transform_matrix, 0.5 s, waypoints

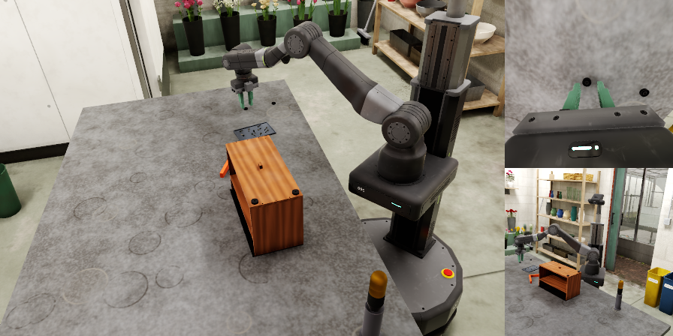R 58 -724 27, -1 -1 -100, -97 25 0, 32. Base. Camera 1167 478 867, -55 -60 -59, -69 72 -8
matrix: -0.254 -0.967 -0.007 0.058 -0.967 0.254 -0.013 -0.724 0.014 0.003 -1.000 0.027; gripper: 0.032
base: 0.000 0.000 0.000

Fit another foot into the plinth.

matrix: -0.254 -0.967 -0.007 0.061 -0.967 0.254 -0.012 -0.725 0.014 0.004 -1.000 0.014
